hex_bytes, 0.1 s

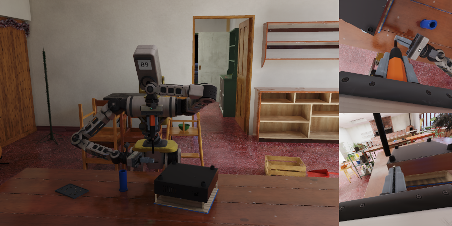R -100 570 1457, 97 0 -26, -26 0 -97, 2. L -92 390 1462, 0 100 0, -100 0 8, 27. Base. Camera 702, 0 21 98, 100 1 0

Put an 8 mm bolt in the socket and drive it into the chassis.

800800800800800800F28800800800800800800EE6800800800
